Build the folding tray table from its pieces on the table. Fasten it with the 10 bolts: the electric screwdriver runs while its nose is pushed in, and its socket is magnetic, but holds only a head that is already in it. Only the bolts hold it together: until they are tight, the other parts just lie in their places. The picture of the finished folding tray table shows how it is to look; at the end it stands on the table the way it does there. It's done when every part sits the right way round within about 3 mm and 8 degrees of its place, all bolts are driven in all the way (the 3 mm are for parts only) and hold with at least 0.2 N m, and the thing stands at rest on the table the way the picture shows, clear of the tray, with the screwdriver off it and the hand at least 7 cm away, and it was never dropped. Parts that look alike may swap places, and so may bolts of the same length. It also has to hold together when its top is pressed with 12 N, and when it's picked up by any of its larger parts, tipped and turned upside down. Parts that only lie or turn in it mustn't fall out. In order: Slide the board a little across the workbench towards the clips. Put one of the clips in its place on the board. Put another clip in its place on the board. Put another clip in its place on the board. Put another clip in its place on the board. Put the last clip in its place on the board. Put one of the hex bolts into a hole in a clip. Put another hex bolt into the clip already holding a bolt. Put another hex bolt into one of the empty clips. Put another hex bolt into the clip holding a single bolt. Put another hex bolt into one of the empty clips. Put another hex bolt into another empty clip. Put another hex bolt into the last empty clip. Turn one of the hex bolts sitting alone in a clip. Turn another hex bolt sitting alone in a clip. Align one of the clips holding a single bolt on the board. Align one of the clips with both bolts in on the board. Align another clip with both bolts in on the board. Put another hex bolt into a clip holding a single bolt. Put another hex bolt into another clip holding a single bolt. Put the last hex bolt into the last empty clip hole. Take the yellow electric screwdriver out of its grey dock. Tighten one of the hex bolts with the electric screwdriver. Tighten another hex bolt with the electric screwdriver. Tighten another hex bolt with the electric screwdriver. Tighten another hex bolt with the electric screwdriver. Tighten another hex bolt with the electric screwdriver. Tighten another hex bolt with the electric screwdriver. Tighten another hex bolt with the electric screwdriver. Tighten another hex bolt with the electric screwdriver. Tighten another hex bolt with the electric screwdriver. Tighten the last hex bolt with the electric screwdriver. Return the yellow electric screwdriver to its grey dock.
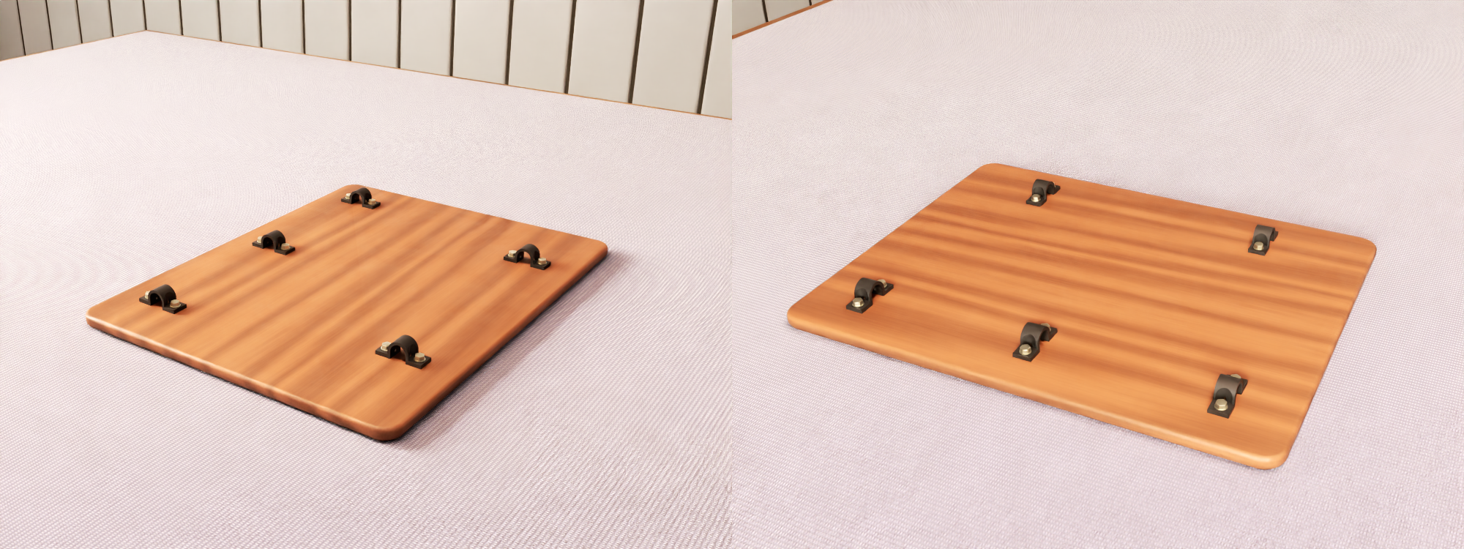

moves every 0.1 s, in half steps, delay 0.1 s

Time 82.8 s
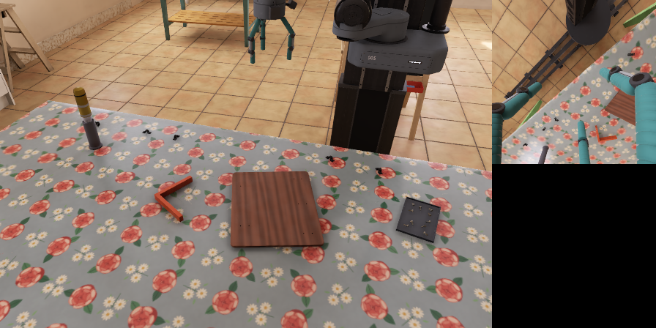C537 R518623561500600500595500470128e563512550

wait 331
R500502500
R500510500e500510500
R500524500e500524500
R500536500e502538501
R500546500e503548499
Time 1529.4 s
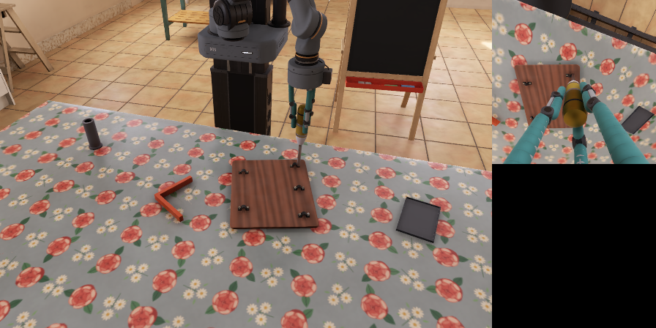C537 R542651497502600499574499568036e517535530

R500506500
hold
hold
hold
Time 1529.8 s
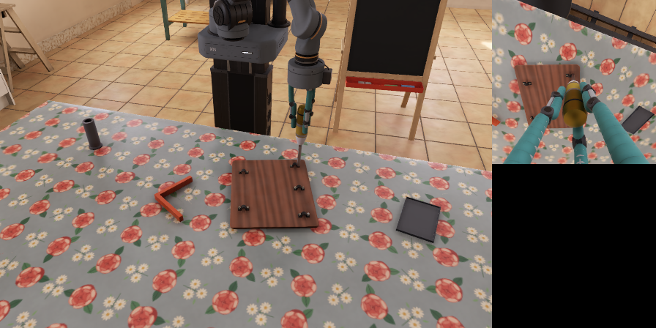C537 R542651497502600499574499568036e517535530

R501506498
hold
hold
R500506500
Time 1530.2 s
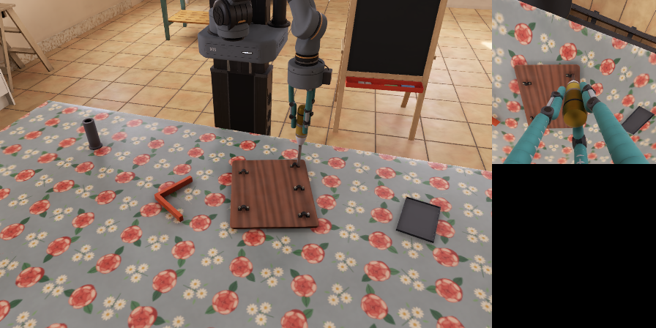C537 R542651497502600499573499568036e517535530

hold
hold
hold
hold
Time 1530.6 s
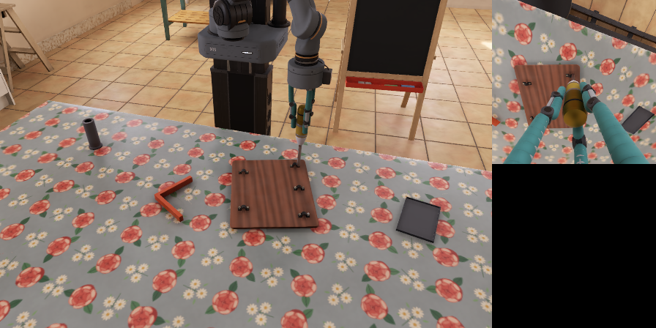C537 R542652497502600499574499568036e517535530

R501508498
hold
R501506498
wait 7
Re492506498
hold
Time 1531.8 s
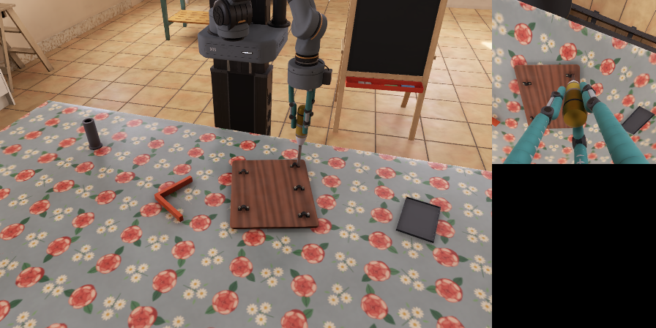C537 R542652497501600499574499568036e516535530

hold
hold
hold
hold
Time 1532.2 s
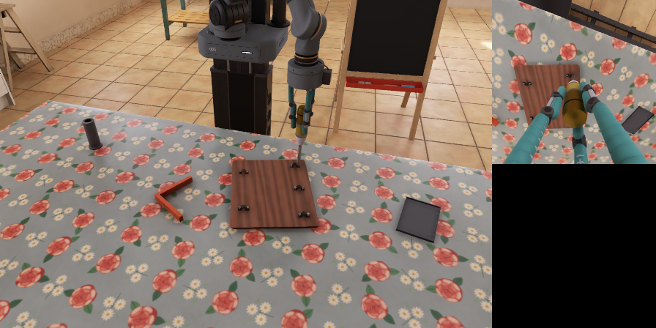C537 R542652497502600499573499568036e516535530

hold
hold
hold
R509502499500500506500
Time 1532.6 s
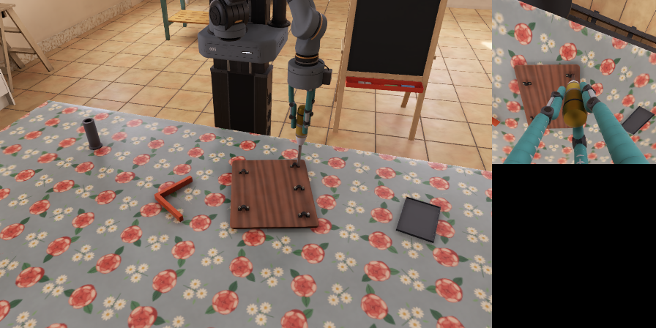C537 R542652497502600499573499568036e516535530

R517498499499500510500
R521500498499500516500
R523504499499500516500
R525506500499500516500
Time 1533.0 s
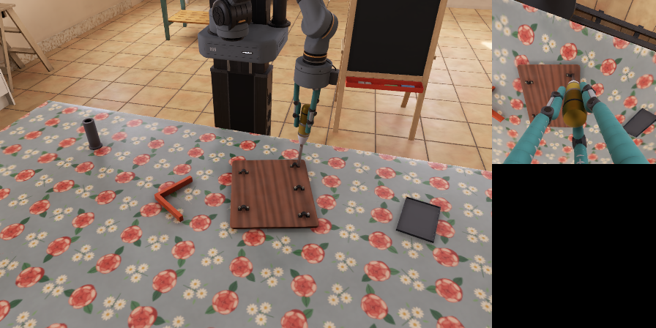C537 R546651497490600500573507568036e524538530

R525506500499500516500
R527506500498500518500
R529508501498500518500
R529508501499498516500
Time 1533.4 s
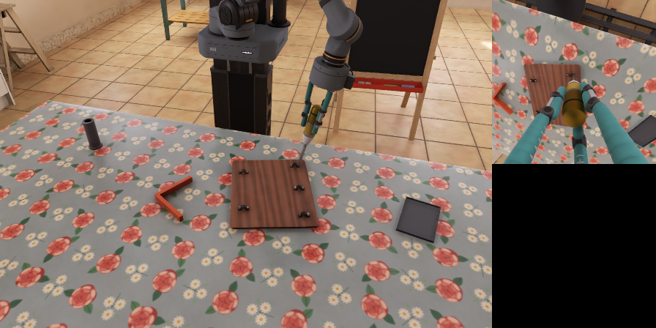C537 R551652497477597500572517568036e536545530

R527510500497498516500
R525510500498500514500
R525510500498500514500
R523510499498500512500
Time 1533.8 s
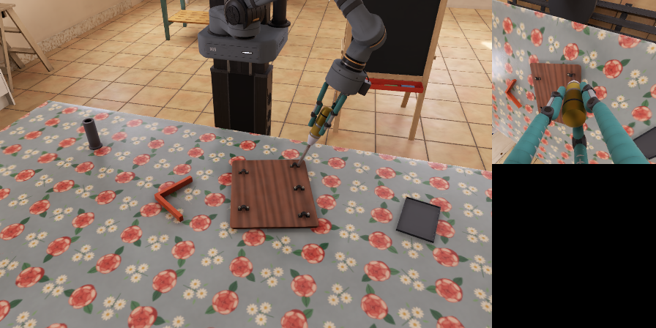C537 R557653497464593499569527567036e548554531

R519510500499498510500
R515508498500498506500
R513504500499500504500
R507496498
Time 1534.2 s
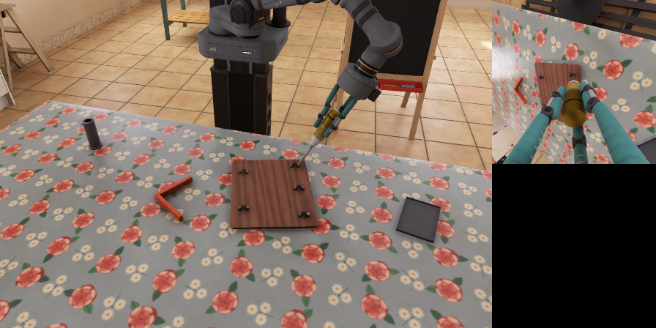C537 R560655497454589499565534567036e554561531

R504488499
R496474499500500494500
R492464500500500494500
R490464499500500492500
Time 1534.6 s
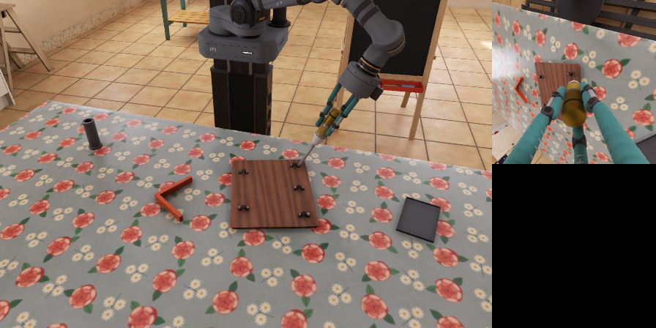C537 R560651497457590498566533567036e551556532

R489472501500500494500
R493484502501500496500
hold
hold
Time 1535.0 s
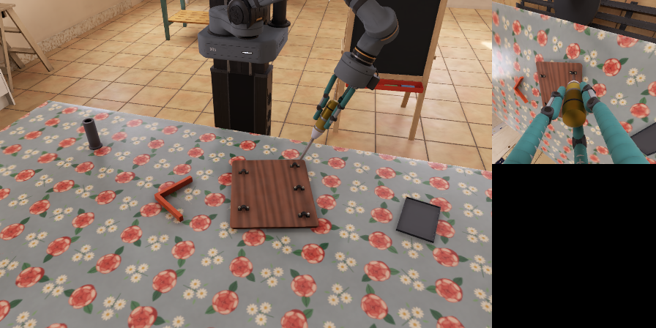C537 R558647497461592499568529568036e548552532

hold
R500498500
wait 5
R497498501 B500501500
R495498503 B500502500
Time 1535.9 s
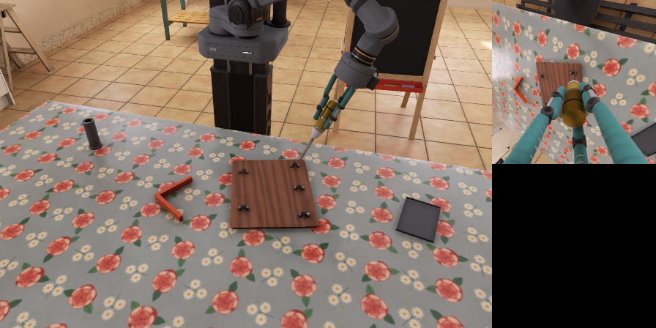C537 R558647497461592499568529568036e548552532

R492498504 B500504500
R488498505 B500507500
R484496505 B500509500
R481498507 B500510500
